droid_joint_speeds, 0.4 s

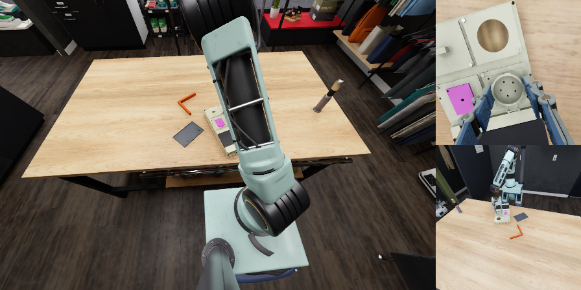R joints -29 40 -37 106 33 45 135, 510 -3 833, 0 -1 -100, 32 -95 1, 50. Torso joints 307. Base. Camera -14 129 1427, 50 -5 -87, -9 -100 0

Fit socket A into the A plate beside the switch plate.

[0.00, -0.01, 0.00, 0.01, 0.00, -0.01, 0.00, 0.55, 0.000, 0.000, 0.000, 0.000]
